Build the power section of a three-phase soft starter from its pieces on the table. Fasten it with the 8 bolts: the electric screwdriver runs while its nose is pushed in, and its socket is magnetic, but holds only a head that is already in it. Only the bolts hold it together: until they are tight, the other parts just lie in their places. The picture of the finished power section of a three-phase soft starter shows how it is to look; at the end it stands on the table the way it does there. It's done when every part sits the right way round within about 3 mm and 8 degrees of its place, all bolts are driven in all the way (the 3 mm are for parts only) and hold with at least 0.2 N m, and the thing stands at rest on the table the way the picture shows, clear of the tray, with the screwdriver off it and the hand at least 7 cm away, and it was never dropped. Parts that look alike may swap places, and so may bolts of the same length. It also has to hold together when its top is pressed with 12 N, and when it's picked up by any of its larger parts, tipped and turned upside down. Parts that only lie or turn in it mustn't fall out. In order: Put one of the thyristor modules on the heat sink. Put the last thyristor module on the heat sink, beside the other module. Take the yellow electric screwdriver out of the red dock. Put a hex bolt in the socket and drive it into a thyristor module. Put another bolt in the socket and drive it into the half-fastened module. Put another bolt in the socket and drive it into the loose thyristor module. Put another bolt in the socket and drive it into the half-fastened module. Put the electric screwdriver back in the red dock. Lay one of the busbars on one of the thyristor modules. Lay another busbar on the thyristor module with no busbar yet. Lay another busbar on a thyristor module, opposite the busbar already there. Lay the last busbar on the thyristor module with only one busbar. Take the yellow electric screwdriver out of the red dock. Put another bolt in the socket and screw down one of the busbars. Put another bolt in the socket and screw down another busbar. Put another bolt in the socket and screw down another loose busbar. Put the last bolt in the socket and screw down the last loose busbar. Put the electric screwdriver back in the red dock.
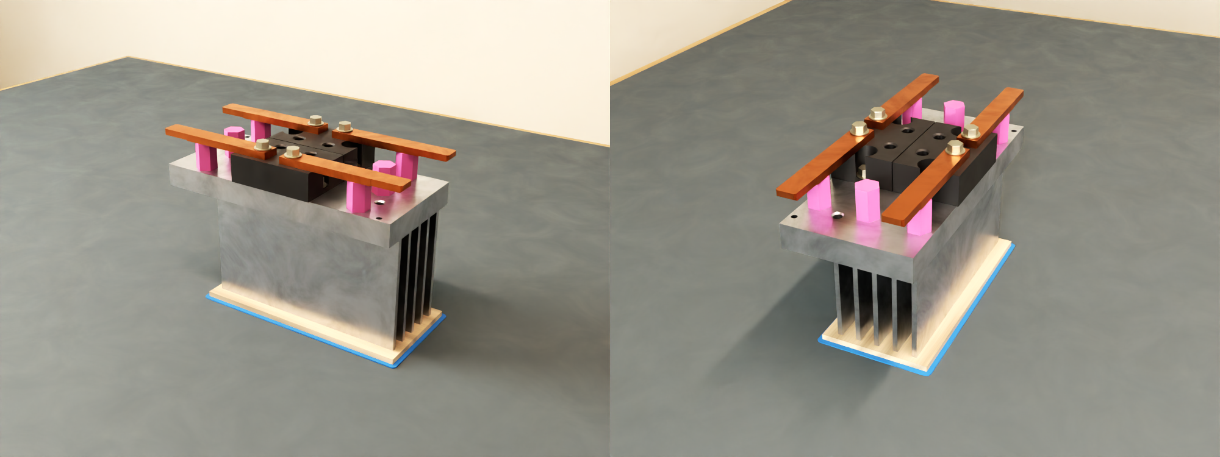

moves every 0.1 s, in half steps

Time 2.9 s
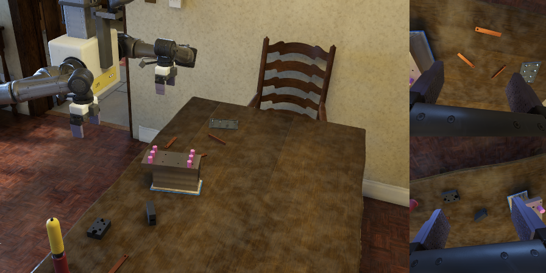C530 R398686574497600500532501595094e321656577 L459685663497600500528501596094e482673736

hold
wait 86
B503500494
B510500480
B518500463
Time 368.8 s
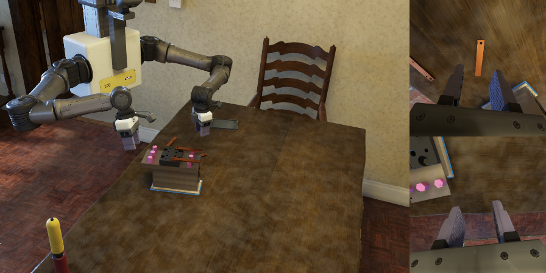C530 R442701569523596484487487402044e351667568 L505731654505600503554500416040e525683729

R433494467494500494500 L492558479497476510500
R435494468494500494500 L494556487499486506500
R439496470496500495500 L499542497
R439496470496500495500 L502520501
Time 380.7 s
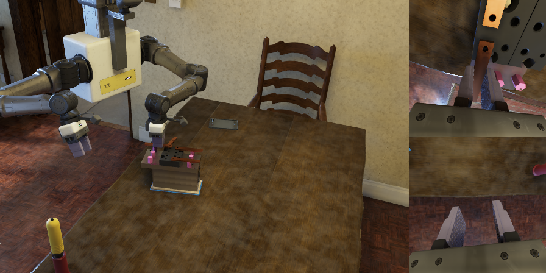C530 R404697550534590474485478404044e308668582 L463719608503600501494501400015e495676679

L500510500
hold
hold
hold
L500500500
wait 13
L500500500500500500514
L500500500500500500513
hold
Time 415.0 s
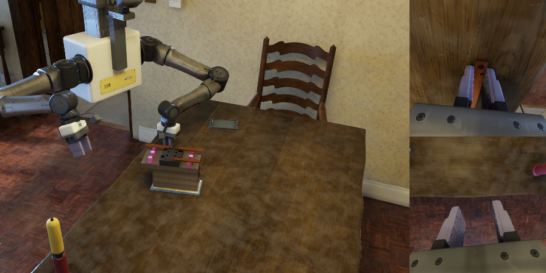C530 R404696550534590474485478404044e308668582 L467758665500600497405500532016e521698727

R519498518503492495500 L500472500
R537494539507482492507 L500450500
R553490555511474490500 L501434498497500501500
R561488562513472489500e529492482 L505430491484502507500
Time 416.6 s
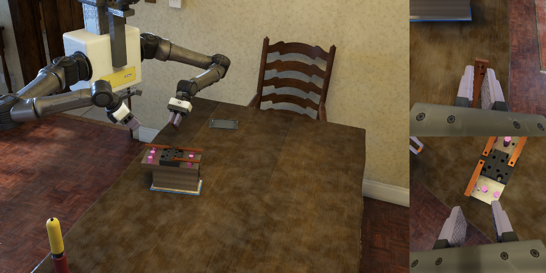C530 R445688595556576532547502412041e335668570 L473721654468562429407491535016e524693760

R551488551511476490500e554502488 L510464483465500516500e498516531
R547488549511478490500 L510464483466500517500
R548488552511476490500 L509464485466500517500
R550486556512474488500 L511460486465500516500
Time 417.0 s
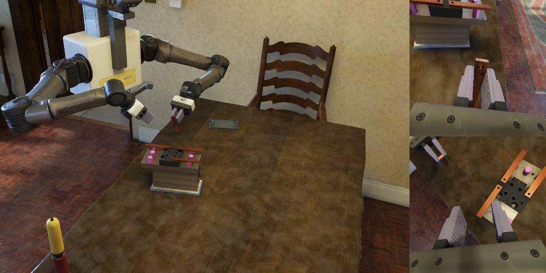C530 R455685606554570547562505422041e347669568 L476713651462540417408489537016e523696766

R549490550511476490500 L511464486465500516500
R547490549511476490500 L511464486465500516500
R548490552511476490500 L510464487467500515500
R550488553511476490500 L512464488466500517500
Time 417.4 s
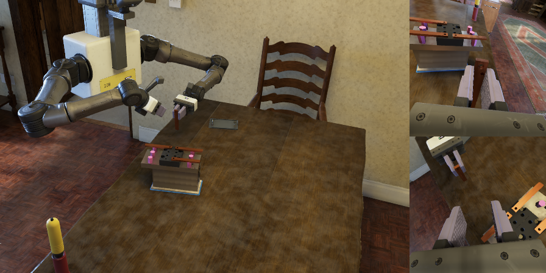C530 R465683617550562561575505434041e361673567 L478705649458514410409488540016e522698769

R550488553511476490500e570512504 L513462487465500516500
R552486554512474488500 L515462486465498516500e519446476
R555486561514472488500 L512462488467500515500
R550484556512474488500 L513460489466500514500
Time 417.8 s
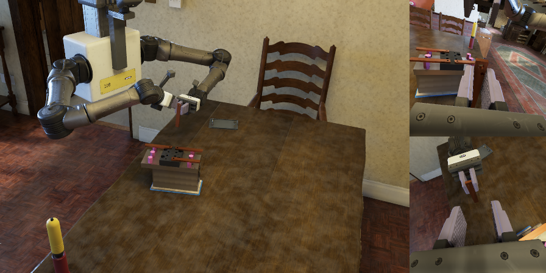C530 R475680629541552575586504450041e376675569 L481698647459487410410488543016e526688765

R539496544510480492500 L513466489465500516500
R522494525506488494500 L512460488461500519500
R510498511 L513456487460500520500
L513460489464500518500
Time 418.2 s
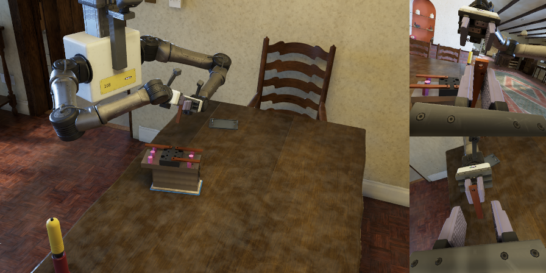C530 R479679634537548579590502457041e385678571 L484690645462458417412488546016e525692760

L511470493471500513500
L508482495481500508500
hold
hold
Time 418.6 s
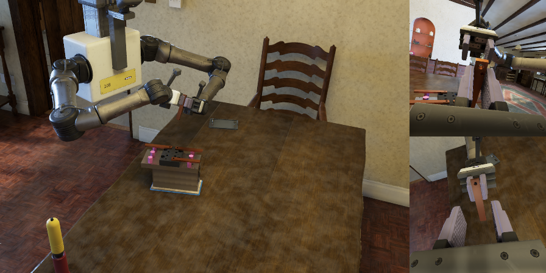C530 R479679634537548579590502457041e385678571 L486687645465447423412490547016e525695757

L500500500499500502500
hold
hold
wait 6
R500502500500500500496
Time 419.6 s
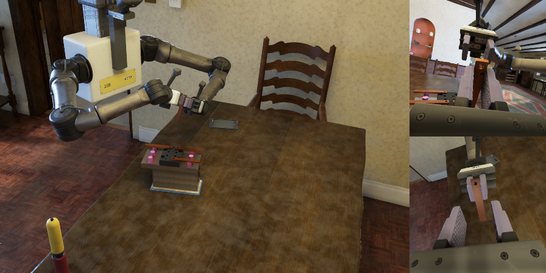C530 R479679634537548579590502456041e385678571 L486687645465447423413489547016e525696756

R501514503
R502530508
R503546514501500503506
R502556515501500503515
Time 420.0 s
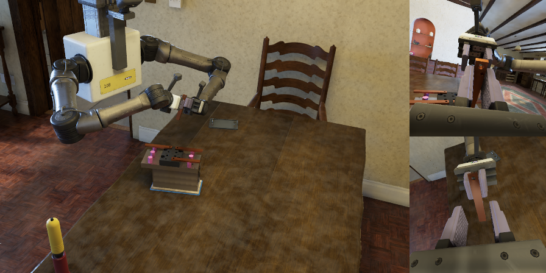C530 R480684635537549579590503456036e385681572 L486687645465447423413489547016e525696756

R504556516
R504552516
R508540519
R510528518500500500490
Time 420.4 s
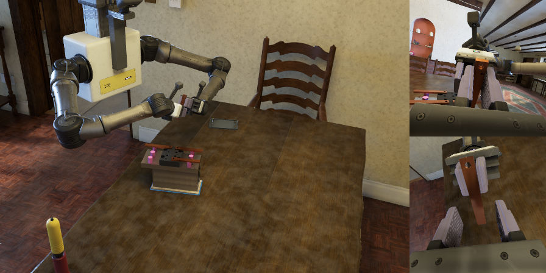C530 R481695639536548580590504457052e386686573 L486687645465447423413489547016e525696756

R510518518 L500500500
R509512517
R504508512
hold
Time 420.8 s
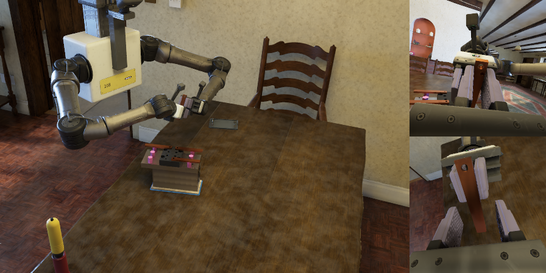C530 R482698642536549580590504457052e388687574 L486687645465447423413489547016e525696756

R500500500
hold
R500498500500500500460
hold
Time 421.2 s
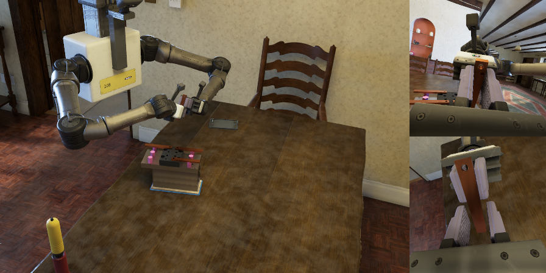C530 R482697642536549580590504457024e388687574 L486687645465447423413489547016e525696756

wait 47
L500500500500500500516
hold
hold
hold
hold
hold
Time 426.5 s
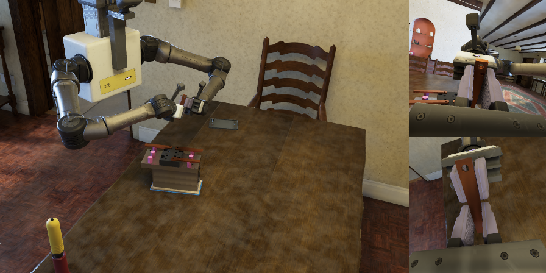C530 R482697642536548580590504457015e388687574 L486687645465447423413489547016e525696756

hold
hold
R500500500
hold
L502504508
